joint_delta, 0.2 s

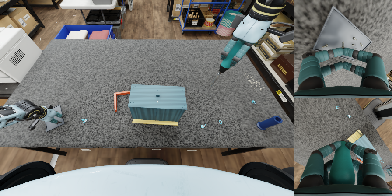R joints 105 61 -84 101 -79 108 87, 456 -289 1159, 0 -1 -100, -71 71 0, 8, tips 21 -11 129, 19 13 129, -19 7 128, -19 -8 128. L joints 76 84 -121 92 -122 34 96, 398 545 789, 28 22 -94, 38 87 32, 0, tips 19 6 109, 19 -6 109, -19 -6 109, -19 5 109. Torso joints 750. Base. Head 0 58. Camera 122 1 1435, 53 0 -85, 0 -100 0

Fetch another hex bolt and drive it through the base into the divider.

R501500501500501501500492t497522488i500467478m500472479r500528480 L509512509532485527513500t500497498i500505497m500505497r500495497 B500500500
